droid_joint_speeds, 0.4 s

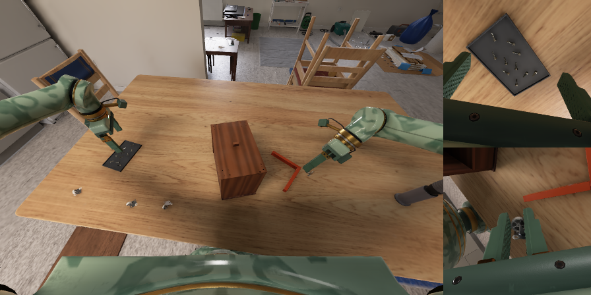R joints 87 69 -102 96 -78 84 -51, 397 -295 117, -27 59 -76, 54 -56 -63, 17. L joints 85 58 -89 80 -123 94 -74, 531 414 109, 0 0 -100, -93 -38 0, 108. Torso joints 300. Base. Head 0 54. Camera 154 0 566, 59 0 -81, 0 -100 0

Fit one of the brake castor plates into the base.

[-0.06, -0.18, 0.12, -0.16, 0.50, -0.05, -0.86, 0.87, 0.00, 0.00, 0.00, 0.01, 0.00, 0.00, 0.00, 0.02, -0.002, 0.000, 0.000, 0.000, 0.00, 0.00]
